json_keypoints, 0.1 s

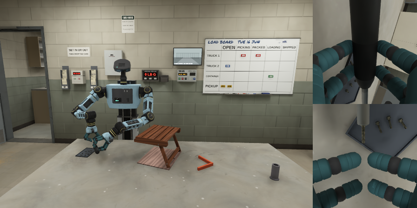R 453 -171 60, 0 1 -100, 50 -87 -1, 6, tips 19 -11 109, 19 11 109, -19 11 109, -19 -11 109. L 596 -83 77, 40 -72 -57, 28 -50 82, 22, tips 19 20 130, 19 -19 130, -19 -19 130, -19 20 130. Base. Camera 1825 425 625, -98 -6 -18, -6 100 0
{"right": {"points": [452.3, -172.1, 179.6, 446.3, -160.1, 59.6, 459.1, -182.2, 59.5], "thumb": [18.6, -11.2, 108.7], "index": [18.6, 10.5, 108.5], "middle": [-18.6, 10.8, 109.0], "ring": [-18.6, -10.9, 108.8]}, "left": {"points": [547.6, 2.6, 146.2, 601.5, -94.0, 94.9, 589.8, -72.6, 60.1], "thumb": [18.6, 19.5, 129.9], "index": [18.6, -19.1, 130.2], "middle": [-18.6, -18.9, 130.3], "ring": [-18.6, 19.7, 130.1]}, "base": [0.0, 0.0, 0.000]}

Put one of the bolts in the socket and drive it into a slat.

{"right": {"points": [446.3, -183.7, 176.8, 439.4, -173.2, 56.8, 453.1, -193.1, 56.7], "thumb": [18.6, -10.8, 109.3], "index": [18.6, 9.5, 108.5], "middle": [-18.6, 9.2, 108.8], "ring": [-18.6, -8.8, 108.8]}, "left": {"points": [561.6, 24.4, 170.7, 615.8, -67.8, 114.6, 609.6, -53.5, 91.9], "thumb": [18.6, -2.2, 120.5], "index": [19.6, 17.0, 109.1], "middle": [-17.6, 18.2, 107.2], "ring": [-17.6, -17.1, 108.2]}, "base": [0.1, -0.2, 0.000]}
